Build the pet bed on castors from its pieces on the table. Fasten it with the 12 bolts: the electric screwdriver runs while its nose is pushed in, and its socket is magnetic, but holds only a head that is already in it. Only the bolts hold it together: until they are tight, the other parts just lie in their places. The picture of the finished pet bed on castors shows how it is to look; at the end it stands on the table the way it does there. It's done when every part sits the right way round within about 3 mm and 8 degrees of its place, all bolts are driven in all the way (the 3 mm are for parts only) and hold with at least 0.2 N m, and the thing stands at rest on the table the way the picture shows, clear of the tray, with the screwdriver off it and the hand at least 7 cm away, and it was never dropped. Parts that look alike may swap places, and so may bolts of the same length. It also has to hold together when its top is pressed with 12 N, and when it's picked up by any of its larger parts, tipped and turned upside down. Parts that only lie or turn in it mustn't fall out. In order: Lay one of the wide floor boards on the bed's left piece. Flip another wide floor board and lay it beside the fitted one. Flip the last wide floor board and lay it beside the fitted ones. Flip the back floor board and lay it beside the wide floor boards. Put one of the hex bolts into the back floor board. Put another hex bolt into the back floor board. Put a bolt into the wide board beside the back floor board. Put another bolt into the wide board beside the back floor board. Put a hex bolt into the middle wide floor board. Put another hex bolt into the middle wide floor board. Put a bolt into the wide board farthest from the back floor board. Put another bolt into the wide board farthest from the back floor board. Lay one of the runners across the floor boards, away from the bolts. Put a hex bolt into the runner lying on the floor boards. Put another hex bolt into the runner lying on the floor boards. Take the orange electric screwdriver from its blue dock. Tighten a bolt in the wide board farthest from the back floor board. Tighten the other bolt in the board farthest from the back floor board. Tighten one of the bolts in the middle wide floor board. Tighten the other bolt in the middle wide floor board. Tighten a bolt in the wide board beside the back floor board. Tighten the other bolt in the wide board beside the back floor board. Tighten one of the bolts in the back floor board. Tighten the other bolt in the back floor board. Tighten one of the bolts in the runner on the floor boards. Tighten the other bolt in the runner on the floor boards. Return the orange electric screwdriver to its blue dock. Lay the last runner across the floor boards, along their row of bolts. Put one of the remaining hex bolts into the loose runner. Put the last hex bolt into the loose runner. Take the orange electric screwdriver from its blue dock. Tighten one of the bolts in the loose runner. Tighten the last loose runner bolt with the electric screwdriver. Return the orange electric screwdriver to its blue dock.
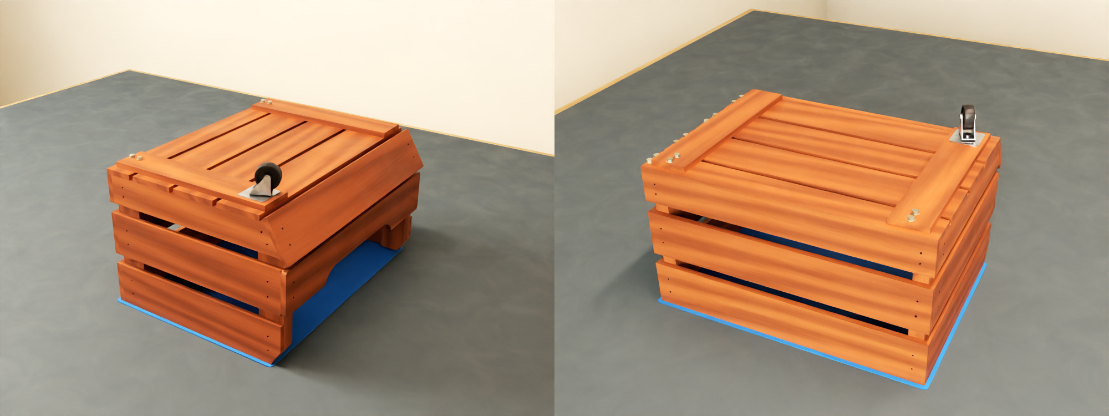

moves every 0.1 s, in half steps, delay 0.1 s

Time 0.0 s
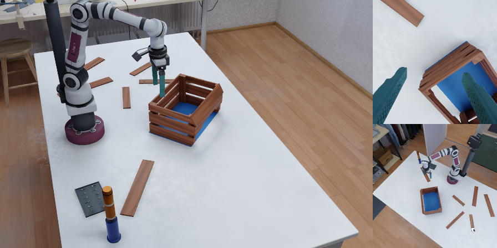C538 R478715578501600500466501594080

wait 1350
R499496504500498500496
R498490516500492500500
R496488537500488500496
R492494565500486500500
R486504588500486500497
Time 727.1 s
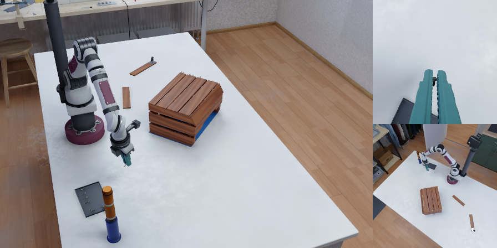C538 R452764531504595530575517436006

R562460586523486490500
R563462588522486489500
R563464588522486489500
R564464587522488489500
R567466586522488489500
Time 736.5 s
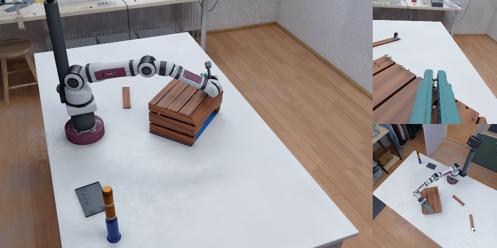C538 R526744657488531594599500513006

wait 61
R500502500
R500504500
R500506500
R500506500
R500506500
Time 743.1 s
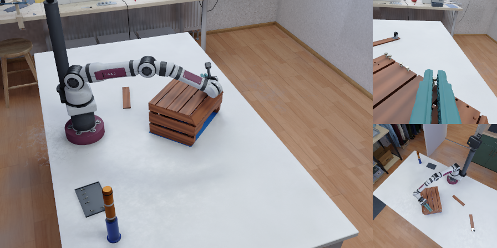C538 R526745657488531594599500512006

R500504500
R500504500
R500504500
hold
hold
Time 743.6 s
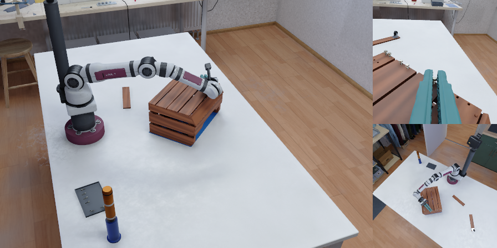C538 R526746657488531594599500512006

hold
hold
hold
hold
hold
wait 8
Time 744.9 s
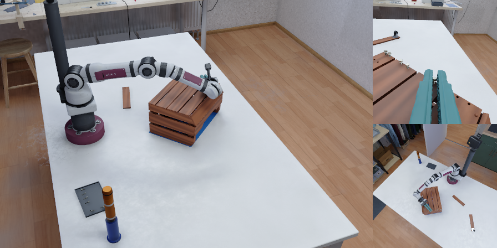C538 R526746657488531594599500512006

hold
hold
hold
hold
hold
hold
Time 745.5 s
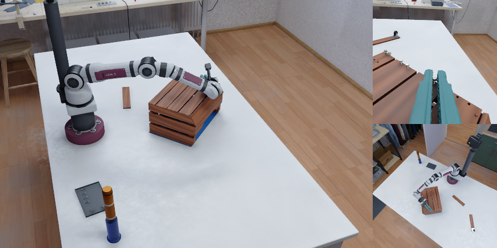C538 R526746657488531594599500512006

hold
hold
hold
hold
hold
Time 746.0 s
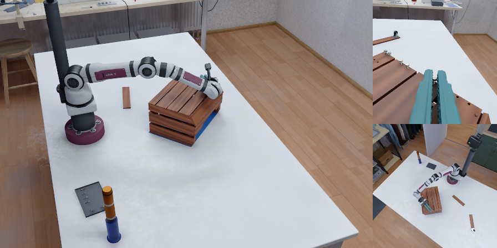C538 R526746657488531594599500512006

hold
hold
hold
hold
hold
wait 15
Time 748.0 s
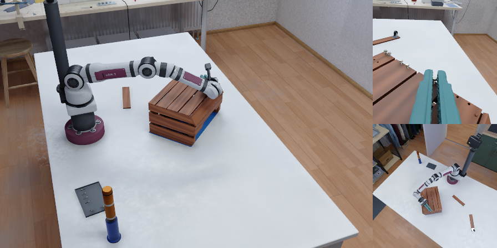C538 R526746657488531594599500512006

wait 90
R500500500500500500515
R500500500500500500505
hold
hold
R500494500
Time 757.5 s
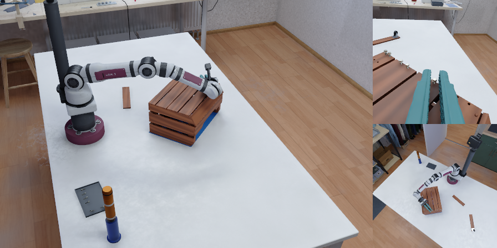C538 R526746657488531594599500512011

R501482498497502500500
R499474489492506504500
R491476470484512508500
R481482444477516513500
R471486418476518514500
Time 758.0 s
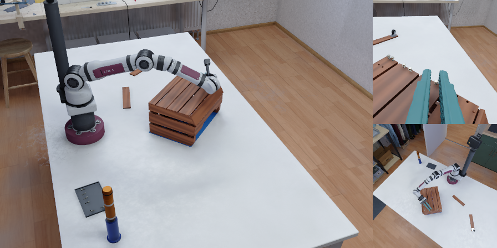C538 R525741653493538592600504506011

R462492403477516513500
R457496399478514511500
R453500399481512511500
R449502400483510509500
R446504401483508509500
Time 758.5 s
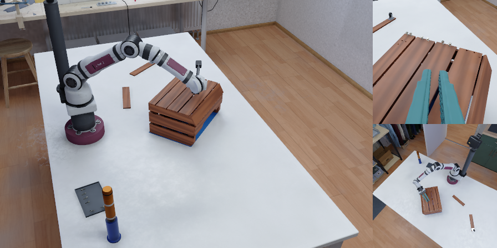C538 R514740626503555584598513488011

R444504404484508510500
R440506406484508510500
R434508406484510510500
R433510408484510510500
R433510408484508510500
